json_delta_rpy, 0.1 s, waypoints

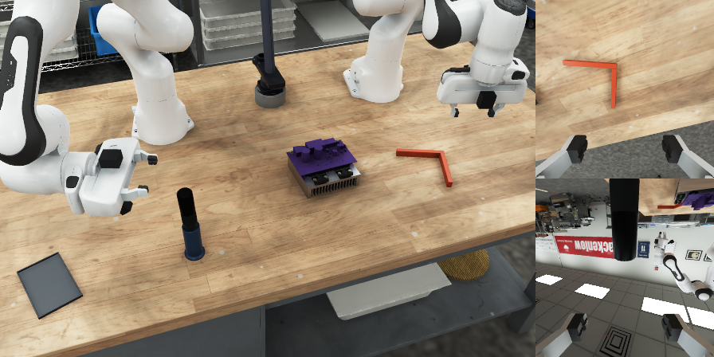R 527 -433 245, 34 94 1, -94 34 0, 80. L 481 382 192, 0 0 -100, 31 95 0, 80. Camera 1307 -427 917, -70 22 -68, 30 95 0

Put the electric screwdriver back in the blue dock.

{"right": {"position": {"x": -0.7, "y": -1.9, "z": 16.0}, "rotation": {"roll": 0.3, "pitch": -0.4, "yaw": 0.0}}, "left": {"position": {"x": 0.2, "y": -0.9, "z": -0.4}, "rotation": {"roll": -0.1, "pitch": -0.4, "yaw": 0.2}}}
